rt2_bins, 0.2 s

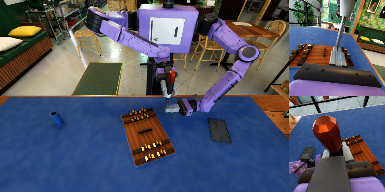R 516 28 231, 85 22 -49, 26 -97 1, 35. L 499 33 102, 26 -97 0, -97 -26 0, 2. Base. Camera 989 -58 634, -74 -5 -68, -9 100 2

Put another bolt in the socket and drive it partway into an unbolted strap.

0 128 128 128 128 128 128 184 128 128 130 128 128 128 255 128 128 128
